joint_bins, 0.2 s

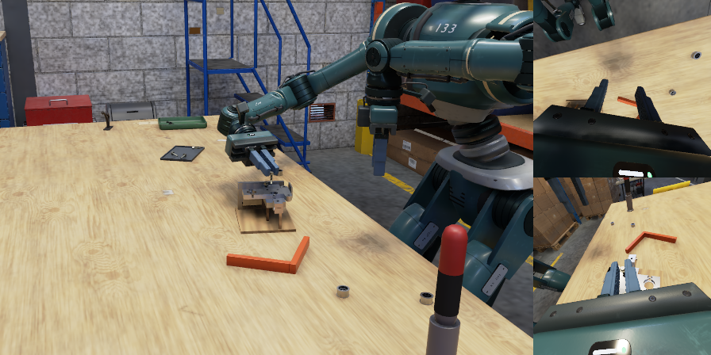R joints 53 32 -65 76 -50 62 -85, 485 -15 874, -16 93 -32, 99 17 1, 11. L joints 101 57 -99 131 -86 86 -132, 339 196 932, 0 0 -100, 44 90 0, 48. Torso joints 353. Base. Camera 911 1180 1267, -31 -90 -31, -95 33 1

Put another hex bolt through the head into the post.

127 124 127 126 126 125 127 14 128 128 128 128 128 128 128 112 128 128 128 128
